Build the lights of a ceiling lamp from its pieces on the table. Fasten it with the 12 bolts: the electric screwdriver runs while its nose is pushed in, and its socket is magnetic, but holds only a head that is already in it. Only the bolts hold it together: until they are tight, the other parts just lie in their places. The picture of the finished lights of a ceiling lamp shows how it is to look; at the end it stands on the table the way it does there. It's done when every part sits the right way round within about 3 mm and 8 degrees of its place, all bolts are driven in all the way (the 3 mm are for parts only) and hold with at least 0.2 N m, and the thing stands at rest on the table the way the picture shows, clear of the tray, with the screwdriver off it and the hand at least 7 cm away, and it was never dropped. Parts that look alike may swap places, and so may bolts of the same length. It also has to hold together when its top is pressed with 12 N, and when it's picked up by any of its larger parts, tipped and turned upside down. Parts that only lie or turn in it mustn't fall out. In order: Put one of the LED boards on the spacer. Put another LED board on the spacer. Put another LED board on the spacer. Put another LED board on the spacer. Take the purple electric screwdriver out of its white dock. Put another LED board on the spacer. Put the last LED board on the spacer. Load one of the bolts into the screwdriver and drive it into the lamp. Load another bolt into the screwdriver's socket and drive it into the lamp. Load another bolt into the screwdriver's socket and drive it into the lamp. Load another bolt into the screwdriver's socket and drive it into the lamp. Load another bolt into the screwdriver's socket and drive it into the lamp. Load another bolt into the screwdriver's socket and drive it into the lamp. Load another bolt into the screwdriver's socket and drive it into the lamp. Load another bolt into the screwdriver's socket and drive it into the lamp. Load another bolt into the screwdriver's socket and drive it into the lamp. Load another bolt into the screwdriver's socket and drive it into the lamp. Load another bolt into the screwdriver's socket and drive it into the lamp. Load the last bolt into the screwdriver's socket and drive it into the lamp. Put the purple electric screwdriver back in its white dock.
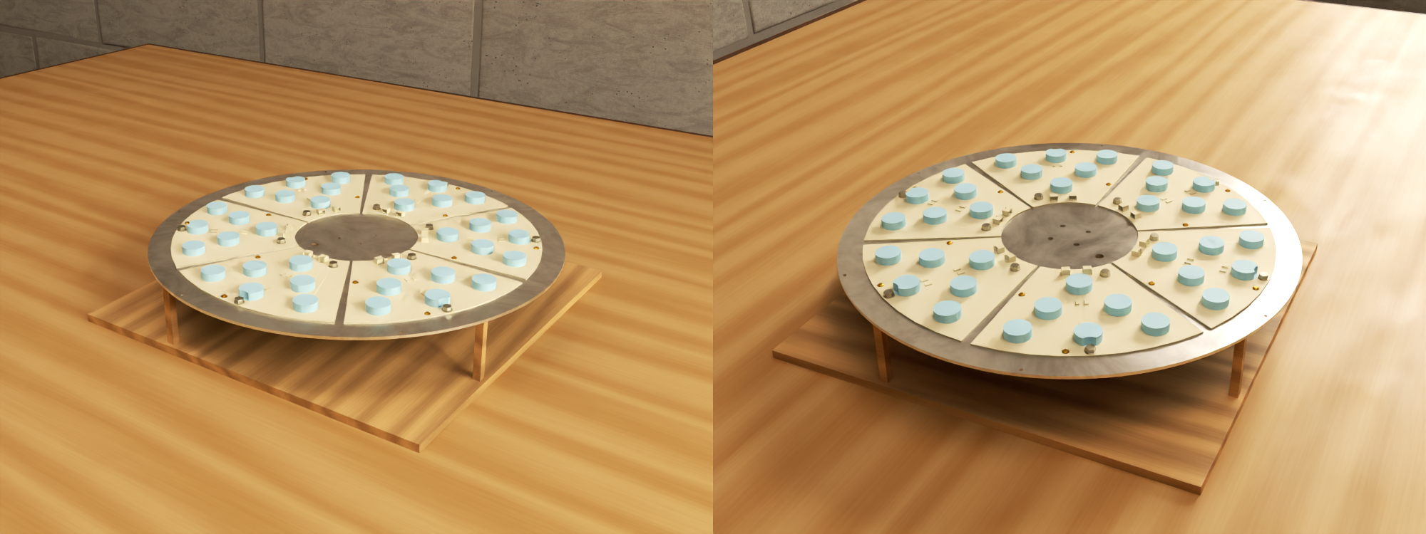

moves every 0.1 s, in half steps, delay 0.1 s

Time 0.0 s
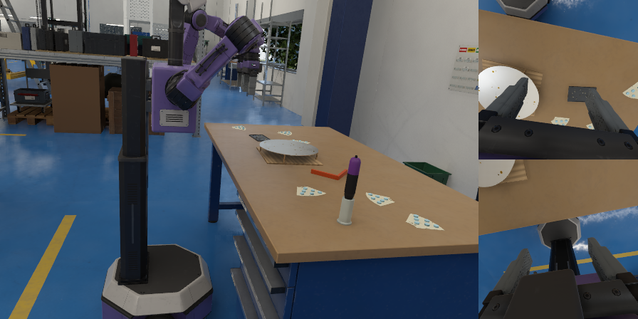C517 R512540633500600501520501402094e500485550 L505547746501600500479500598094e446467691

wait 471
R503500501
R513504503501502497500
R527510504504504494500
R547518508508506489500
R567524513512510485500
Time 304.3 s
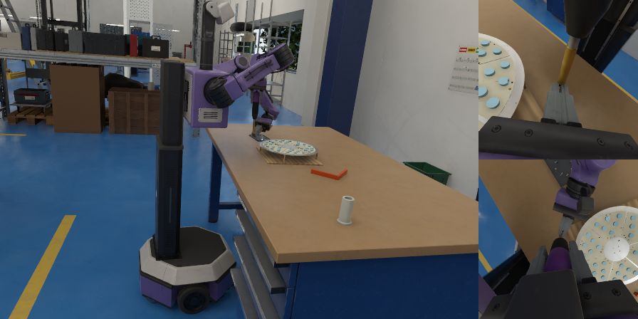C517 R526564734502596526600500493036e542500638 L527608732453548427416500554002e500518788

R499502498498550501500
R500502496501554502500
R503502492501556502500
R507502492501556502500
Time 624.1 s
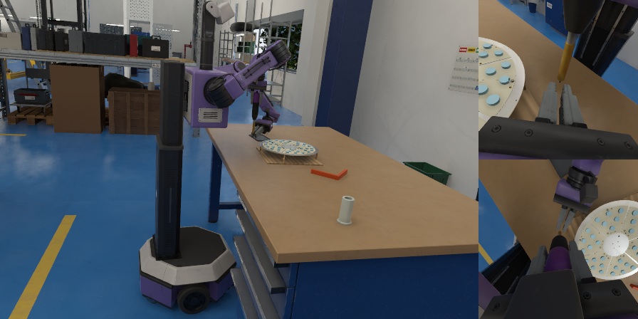C517 R526565734500599517600501494035e539498643 L528609734450540424417501555011e499527793

R550482475e517510467 L517510597521564480500
R584492458 L512510604524582472495
R612502442 L511508606526592467500
R630508433 L514508612522596464500
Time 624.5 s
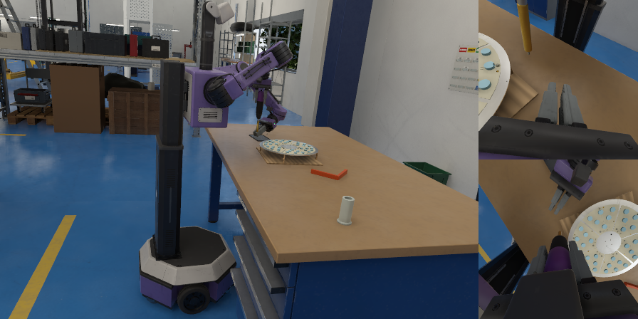C517 R536563730500599517600501494035e542500637 L530611750433555451442502582008e505526786

R640510427e534540429 L515508615519598462500
R645510427 L517508619512598458500
R646508429 L521508617507598456500e477468516
R645508427 L523506614503598456500
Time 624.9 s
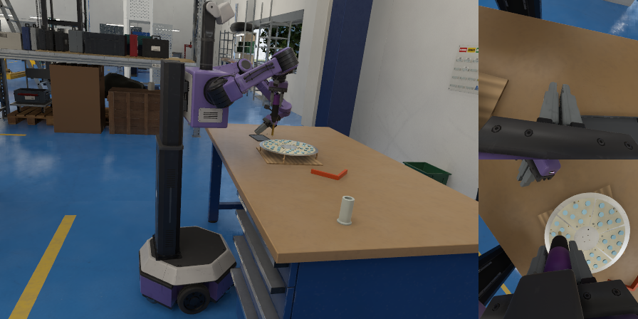C517 R557565719500599517600502494035e547505626 L532613768432572490488502599008e505521783

R643508428 L526506610498600456500
R640508427e518540460 L527506607492600457500e434482565
R639508426 L530506604486600458500
R638506426 L531506601482598460500
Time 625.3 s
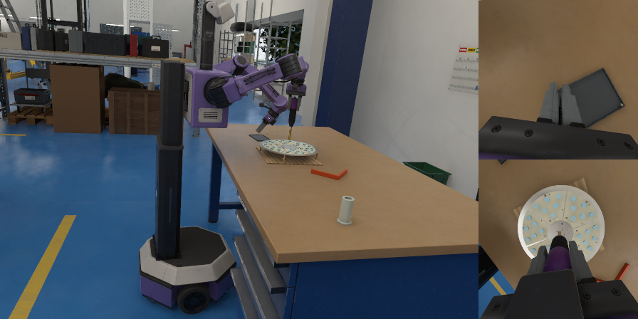C517 R576566710500599517600502494035e549510621 L535614782448584516532502595008e500518789

R638504426 L531506598477598462500e395520590
R627508432501500497500 L531506597471598465500
R606518444 L530504595469598469500
R576528460 L528504591464598473500
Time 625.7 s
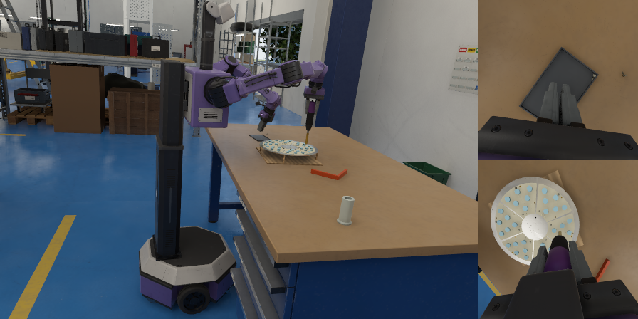C517 R598568698500598517600501494035e552516618 L540615799479595522578502562008e481522805

R543528478 L524504589462598479500
R520522490 L522510583462594483500e422558541
R506514499e504514500 L516520577463588489500
L512532563470572493500
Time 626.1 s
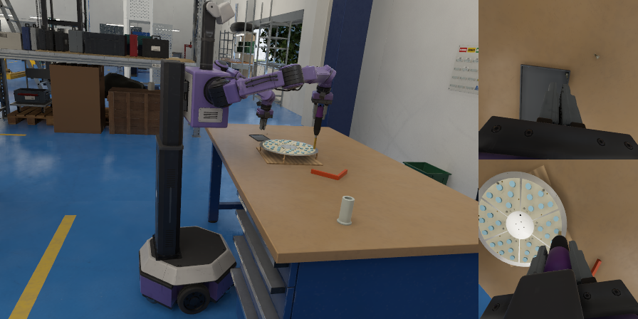C517 R604572696501598518600501494035e553519619 L544616811496599511597502523008e471528811

L506540544479550495500
L503538523
hold
hold
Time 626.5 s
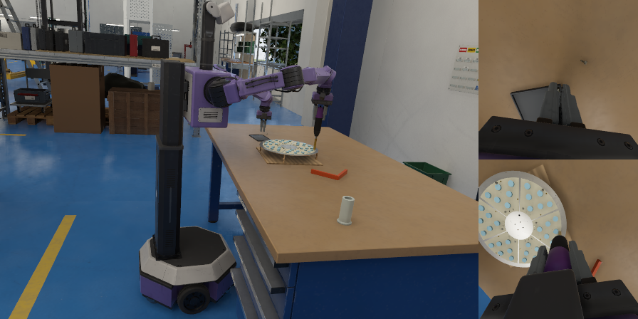C517 R604572696501598517600501494035e553520619 L545622818500600500600500496008e468534813

hold
L500500500500500500500
hold
L500500500
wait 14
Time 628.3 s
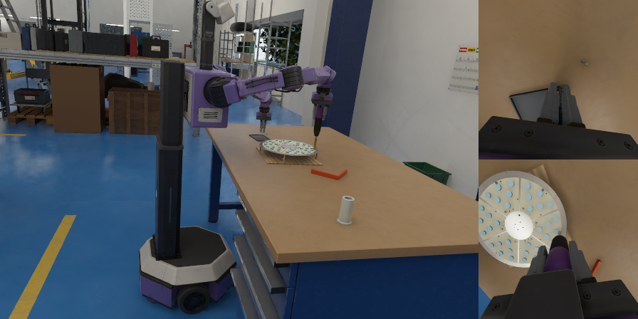C517 R604572696501598517600500494035e553520619 L546623818500600500600500496008e468535813

hold
hold
hold
hold
